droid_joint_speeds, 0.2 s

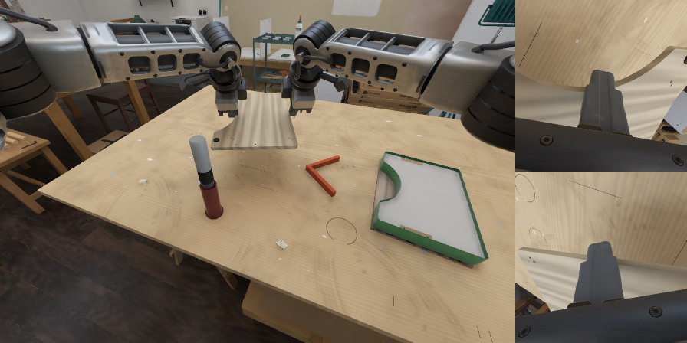R joints 99 12 -95 58 -102 68 134, 664 -58 188, 52 5 -85, -85 -9 -52, 0. L joints 105 19 -105 70 -101 68 151, 646 115 186, 52 6 -85, 84 10 53, 0. Torso joints 318. Base. Head 4 42. Camera 124 6 438, 74 5 -67, 7 -100 0

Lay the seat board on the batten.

[0.00, 0.14, 0.04, 0.12, 0.05, -0.03, -0.18, 1.00, 0.05, -0.08, -0.02, 0.08, -0.04, 0.13, 0.32, 1.00, 0.000, 0.000, 0.000, 0.00, 0.00, 0.00]
